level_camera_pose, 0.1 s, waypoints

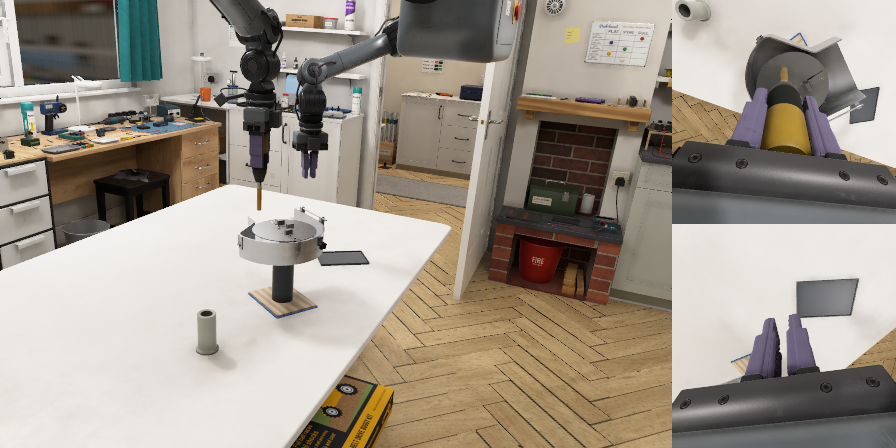R -56 400 1578, 0 100 0, 94 0 35, 13. L -157 287 1232, 0 100 1, 16 -1 99, 36. Base. Camera 652, 2 33 94, 100 -6 0
R486600644500600500594500535013 L461572558500600501516499599036 B500500500

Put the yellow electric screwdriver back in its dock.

L459572552501600500516499599027
